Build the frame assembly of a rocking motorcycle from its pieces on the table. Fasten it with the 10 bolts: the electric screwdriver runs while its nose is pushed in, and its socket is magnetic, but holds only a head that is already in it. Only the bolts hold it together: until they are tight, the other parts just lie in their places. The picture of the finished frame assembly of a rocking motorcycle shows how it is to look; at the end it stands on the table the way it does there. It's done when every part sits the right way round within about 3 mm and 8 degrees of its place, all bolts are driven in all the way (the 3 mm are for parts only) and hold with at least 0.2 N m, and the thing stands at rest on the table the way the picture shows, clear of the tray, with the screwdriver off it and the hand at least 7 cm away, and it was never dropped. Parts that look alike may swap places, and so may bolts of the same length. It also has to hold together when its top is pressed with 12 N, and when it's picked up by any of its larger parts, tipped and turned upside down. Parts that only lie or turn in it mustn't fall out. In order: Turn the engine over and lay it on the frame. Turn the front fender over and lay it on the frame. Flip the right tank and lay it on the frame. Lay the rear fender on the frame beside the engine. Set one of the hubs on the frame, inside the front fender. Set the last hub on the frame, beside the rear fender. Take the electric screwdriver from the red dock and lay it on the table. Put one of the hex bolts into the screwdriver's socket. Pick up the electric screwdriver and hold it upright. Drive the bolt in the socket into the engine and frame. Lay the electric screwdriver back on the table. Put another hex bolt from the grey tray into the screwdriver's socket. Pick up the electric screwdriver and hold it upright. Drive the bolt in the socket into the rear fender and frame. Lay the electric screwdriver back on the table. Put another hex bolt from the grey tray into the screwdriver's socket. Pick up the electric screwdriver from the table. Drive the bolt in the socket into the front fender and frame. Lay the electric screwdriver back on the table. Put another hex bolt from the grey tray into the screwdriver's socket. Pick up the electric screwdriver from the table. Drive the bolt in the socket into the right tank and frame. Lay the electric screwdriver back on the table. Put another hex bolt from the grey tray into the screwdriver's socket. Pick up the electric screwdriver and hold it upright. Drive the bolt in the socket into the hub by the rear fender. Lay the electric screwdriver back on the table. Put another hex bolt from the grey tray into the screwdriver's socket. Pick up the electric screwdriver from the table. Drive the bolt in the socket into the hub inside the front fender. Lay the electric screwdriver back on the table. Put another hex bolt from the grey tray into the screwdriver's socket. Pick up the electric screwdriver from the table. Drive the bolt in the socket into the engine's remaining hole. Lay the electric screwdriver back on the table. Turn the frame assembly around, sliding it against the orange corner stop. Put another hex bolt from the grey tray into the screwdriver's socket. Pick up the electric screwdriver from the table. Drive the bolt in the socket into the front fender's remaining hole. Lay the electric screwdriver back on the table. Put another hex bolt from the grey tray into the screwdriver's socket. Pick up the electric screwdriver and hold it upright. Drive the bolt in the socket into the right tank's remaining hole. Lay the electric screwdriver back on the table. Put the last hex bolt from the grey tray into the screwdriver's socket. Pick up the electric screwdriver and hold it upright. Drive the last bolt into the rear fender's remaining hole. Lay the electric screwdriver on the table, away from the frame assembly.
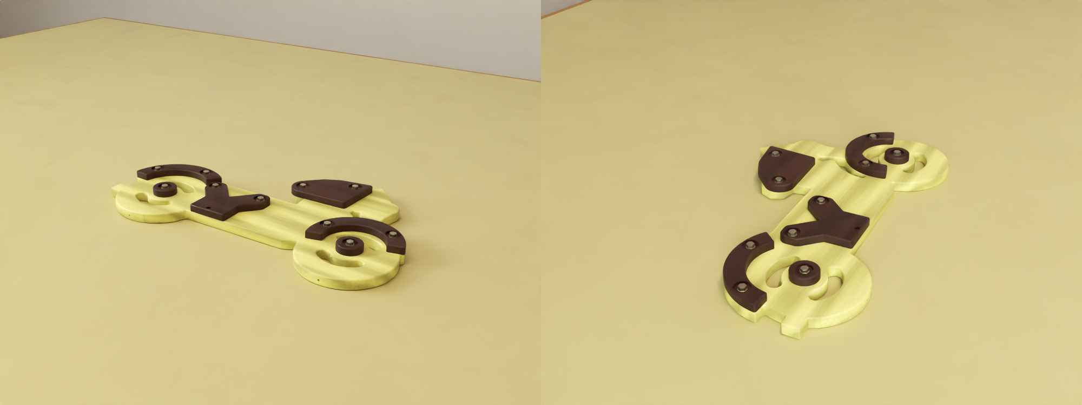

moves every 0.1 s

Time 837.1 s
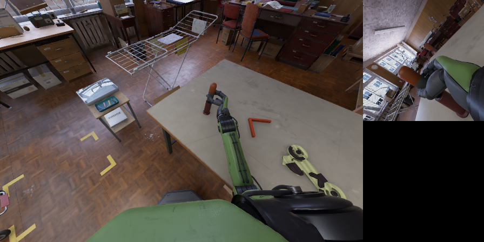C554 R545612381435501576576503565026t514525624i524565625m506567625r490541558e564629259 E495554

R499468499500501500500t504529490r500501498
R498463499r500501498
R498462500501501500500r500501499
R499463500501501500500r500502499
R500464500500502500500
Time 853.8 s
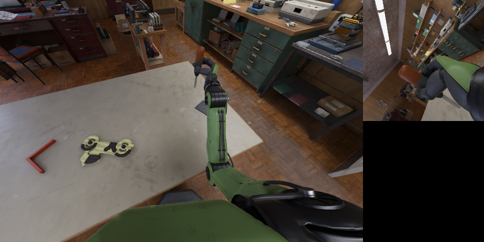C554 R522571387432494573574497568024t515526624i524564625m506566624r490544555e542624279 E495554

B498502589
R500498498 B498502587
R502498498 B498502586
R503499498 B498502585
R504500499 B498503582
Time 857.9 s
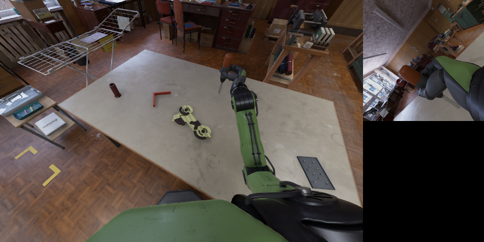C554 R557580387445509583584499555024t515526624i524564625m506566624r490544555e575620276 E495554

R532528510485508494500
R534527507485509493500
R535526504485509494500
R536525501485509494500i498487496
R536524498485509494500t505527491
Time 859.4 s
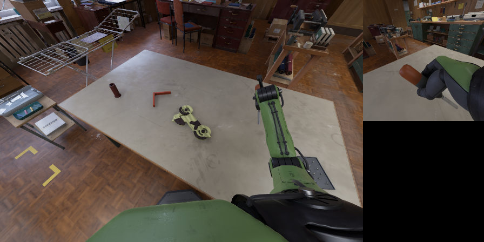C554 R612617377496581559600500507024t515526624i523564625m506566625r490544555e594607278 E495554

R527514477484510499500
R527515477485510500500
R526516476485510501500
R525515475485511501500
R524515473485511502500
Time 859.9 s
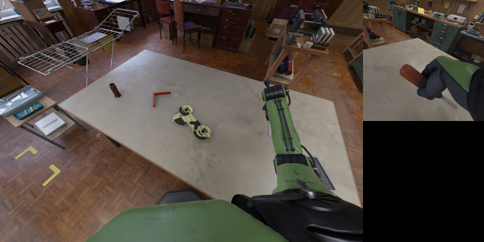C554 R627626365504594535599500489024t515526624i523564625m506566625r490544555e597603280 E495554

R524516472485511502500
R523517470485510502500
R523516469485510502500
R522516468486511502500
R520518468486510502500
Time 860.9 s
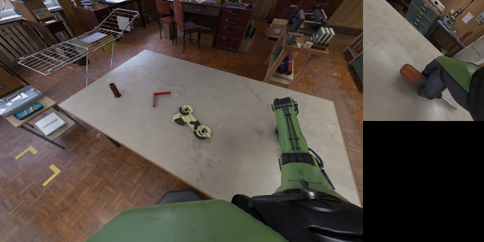C554 R645647339501600495592497462024t515526624i523564625m507566625r490544555e599601279 E495554

hold
hold
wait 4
R500498500500500500500
hold
hold
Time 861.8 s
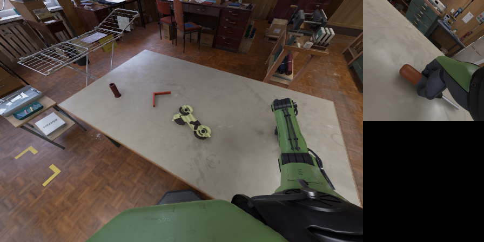C554 R645648339501600495592497462024t515527624i523564625m507566625r490544555e599601279 E495554

hold
hold
Rt501526491
hold
hold
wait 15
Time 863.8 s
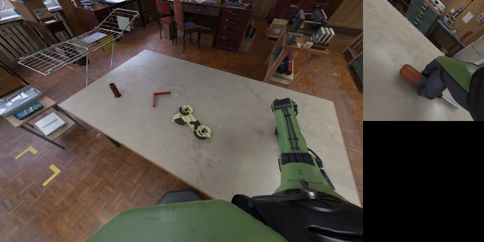C554 R645648339501600495592497462024t515527624i523564625m507566625r490544555e599601279 E495554

R499500500t501516496i499492498m499492497
Rt500503500i500499500m500498500
Rt500499500i500501500m500501500
Rt500498500i500502500m500503500
Rt500497500i500503500m500504500
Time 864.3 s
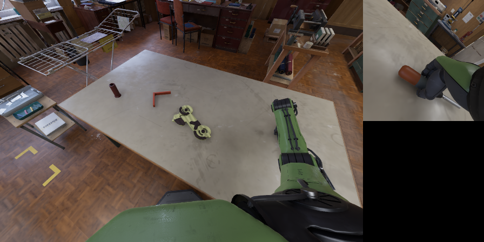C554 R645648339501600495592497462029t515523624i524567626m506568625r490544555e599601279 E495554

Rt500495500i500507500m500506500r500499502
R500499500t500488500i500513500m500511500r500498505
Rr500497506
Rt500494500r500498507
Rt500499500r500499505
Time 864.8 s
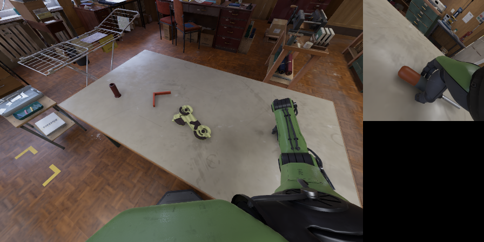C554 R645648339501600495592497462053t515512624i524580626m506580625r490540563e599601280 E495554

Rt500501500r500500504
hold
R500497500
R500491499
R500484499499500499500
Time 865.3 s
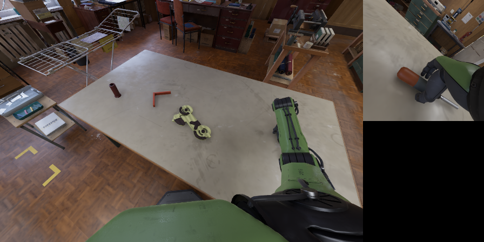C554 R645646339501600495592497462052t515513624i524580626m506580625r490540566e600601280 E495554

R499477500499501499500
R499474500
R500475500499502499500
R500481500
R500490500
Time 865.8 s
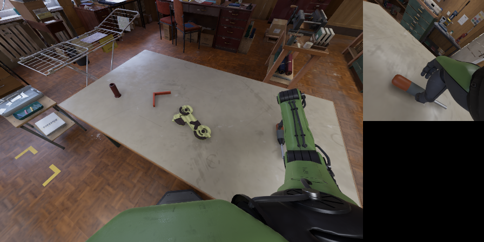C554 R645634339502600494591495460052t515513624i524580626m506580625r490541566e602598280 E495554

hold
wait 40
Rt501503499i499498500m500499500
Rt502515493i496491502m499488495
Rt505528477i495479501m498474480
Rt505526466i495473499m499469462
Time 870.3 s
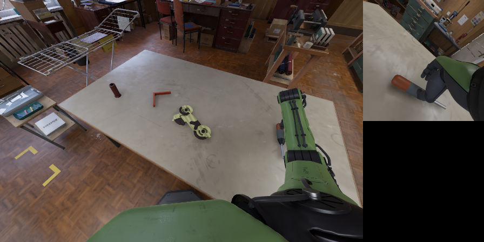C554 R645634339502600494591495460024t517529616i520571627m505566618r490541566e602597280 E495554

Rt503514467i498478498m501477461
Rt501504479i499488498m501490472
Rt501500489
Ri500498499m501500494
hold
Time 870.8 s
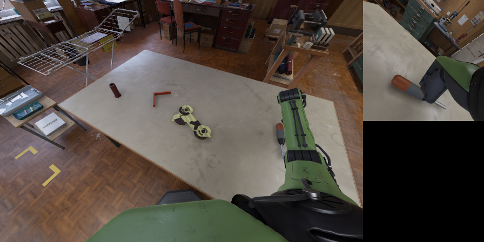C554 R645634339502600494591495460000t521544581i517549625m506543575r490540566e602597280 E495554

Rt500500499m500500499
Ri500498500
hold
hold
R500498500i500501500
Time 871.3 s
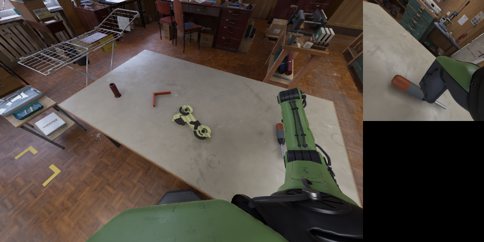C554 R645634339502600494591495460000t521544580i517546624m506543574r490541566e602597280 E495554

R500492500e500492500
R500483500e500483500
R500476500i500498500e500475500
R499473500e500472500
R499474500i500499500e499472500
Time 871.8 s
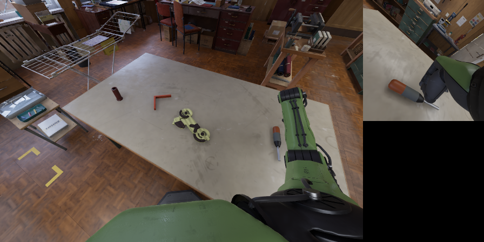C554 R645633339502600494591495460000t521544580i517546624m506543574r490540566e603597281 E495554

R500478500i500501501e499475500
R500485500e499482500
hold
hold
R500500500
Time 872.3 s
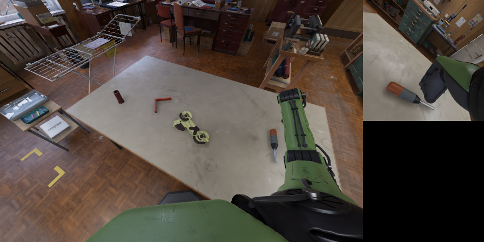C554 R645634339502600494591495460000t521544580i518546624m506543574r490540566e602597280 E495554

hold
hold
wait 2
R500498500
R500492500e500492500
R500484500e500483501
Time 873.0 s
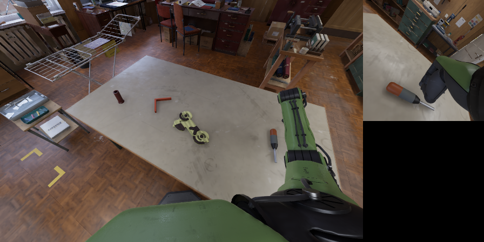C554 R645634339502600493591495460000t521544580i518546624m506543574r490540566e602597280 E495554

R500476500e499475500
R499473500e499472500
R499473500e499471500
R500477500e499474500
R500483500e499480500
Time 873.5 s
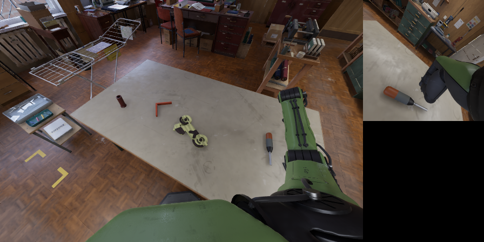C554 R645633339502600494591495460000t521544580i518546624m506543574r490541566e603597281 E495554

hold
hold
hold
hold
hold
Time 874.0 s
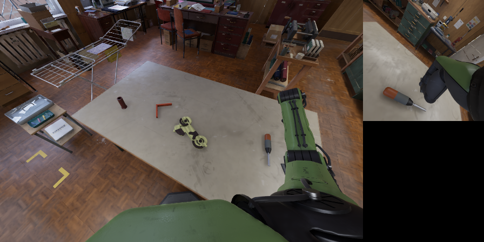C554 R645634339502600494591495460000t521544580i518546624m506543574r490540566e602597280 E495554

hold
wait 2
R501500499 B500500495
R506500495499502499500 B500500482
R515500487498505498500 B500500465
R525501480496507498500 B500500449
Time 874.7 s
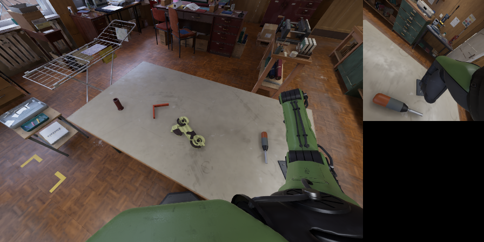C554 R648634336504600492590493457000t521544580i518546624m506543574r490540566e604596279 E495554

R529502477496508498500 B500500437
R527501479497508498500 B500500431
R519500484498506498500 B500500431
B500500437
R497499501500499500500 B500500446
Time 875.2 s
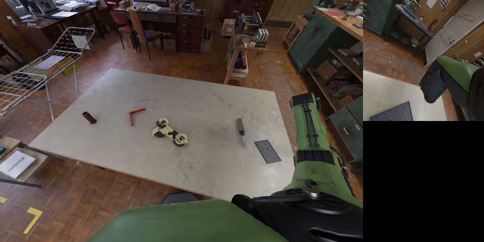C554 R659635328505599486584488448000t521544580i518546624m506543574r490541566e607593279 E495554

R487499510501496501500 B500500460
R478499517503494501500 B500500478
R471498522504492502500
R470498523504492503500
R478498517503494502500
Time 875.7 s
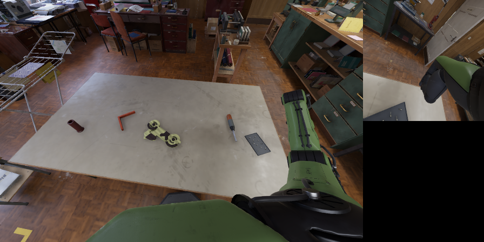C554 R648634336503600492590493457000t521544580i518546624m506543574r490541566e604596280 E495554

R488499509502496501500
R495500504
R499500501500500501500
hold
hold
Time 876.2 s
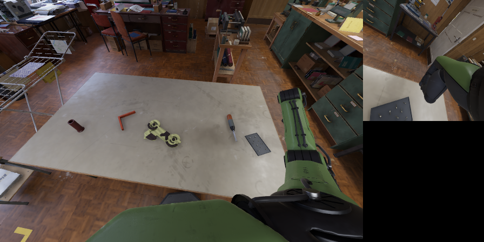C554 R645634339502600493591495459000t521544580i518546624m506543574r490541566e602597281 E495554

hold
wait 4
R499501500
R496506499501503499500
R492514497503507499500
R487523495504511498500
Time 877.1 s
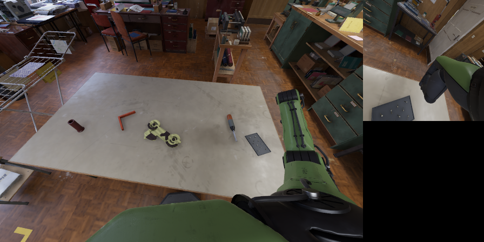C554 R643637338503600495589495455000t521544580i518546624m506543574r490541566e601599280 E495554

R482529493505513498500
R480531491505515497500
R479533490506516497500
R479534487506516496500
R478534485506516496500
